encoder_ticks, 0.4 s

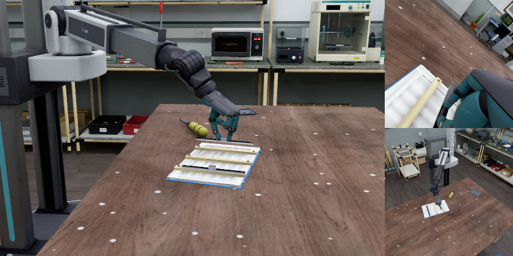R joints 43 81 223 24 -54 -44, 655 -478 825, -5 1 -100, 99 -15 -5, 0, tips 15 31 121, 16 59 122, 7 32 73, -8 29 66, -17 31 59. Torso joints 645. Base. Camera 660 -1649 1165, -8 96 -26, 100 8 0
2543,2966,223,2316,1434,1546,0,15,31,121,16,59,122,7,32,73,-8,29,66,-17,31,59,645,0,0,2048

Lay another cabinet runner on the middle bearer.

2562,2975,263,2247,1402,1619,0,16,38,119,17,51,120,7,33,74,-8,29,65,-16,31,60,645,0,0,2048
